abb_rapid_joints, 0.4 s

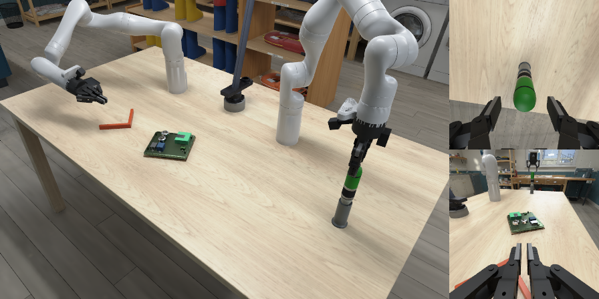R joints -52 79 -53 77 -10 83 121, 492 -302 139, -24 94 -24, 97 25 0, 8. L joints -53 23 2 91 -1 66 135, 328 695 239, 1 0 -100, -99 -17 -1, 66. Camera 1103 898 831, -60 -52 -61, -66 75 0
T_ROB_R: MoveAbsJ [-52.3,78.7,-53.5,76.8,-10.1,82.9,120.8], vmax, fine, tool0;
T_ROB_R: g_MoveTo 8.0;
T_ROB_L: MoveAbsJ [-53.0,22.8,2.0,90.8,-1.5,66.1,135.4], vmax, fine, tool0;
T_ROB_L: g_MoveTo 66.5;

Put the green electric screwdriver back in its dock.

T_ROB_R: g_MoveTo 9.0;
T_ROB_L: MoveAbsJ [-53.1,21.0,1.9,85.3,-1.4,73.6,135.4], vmax, fine, tool0;
